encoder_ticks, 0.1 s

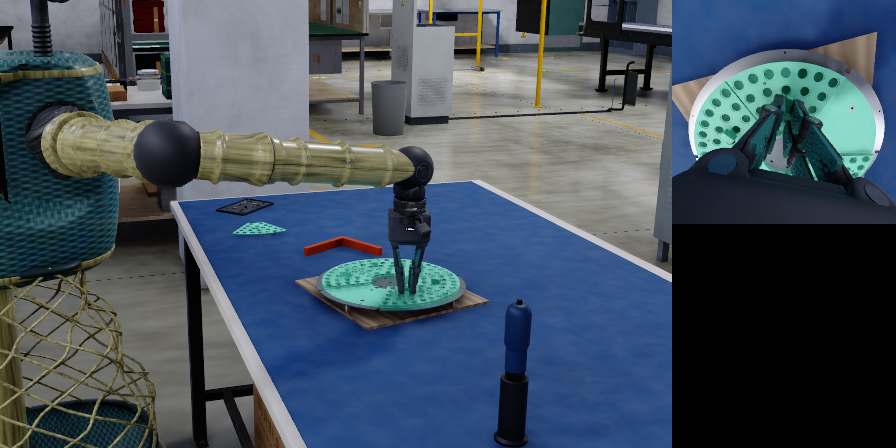R joints 124 76 47 92 -82 -81 -57, 677 -657 54, -1 1 -100, -94 35 1, 10. Torso joints 508. Base. Camera -30 -2163 646, 33 90 -27, 94 -35 0
3463,2917,2585,3094,1114,1124,1396,10,508,0,0,2048

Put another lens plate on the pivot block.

3463,2917,2585,3094,1114,1124,1396,20,508,0,0,2048
